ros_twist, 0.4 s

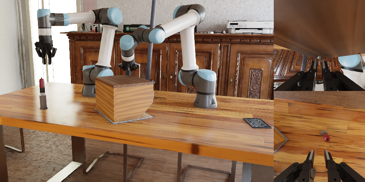R 479 -482 302, 0 0 -100, 11 -99 0, 27. L 258 -35 233, -70 -22 -68, 29 -96 0, 10. Camera 1868 602 491, -92 -33 -22, -34 94 0

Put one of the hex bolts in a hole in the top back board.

right_twist: {linear: {x: 0.000, y: 0.000, z: 0.000}, angular: {x: 0.00, y: 0.00, z: 0.00}}
right_gripper: {position: 0.027}
left_twist: {linear: {x: -0.001, y: 0.002, z: 0.020}, angular: {x: 0.00, y: 0.00, z: 0.00}}
left_gripper: {position: 0.010}
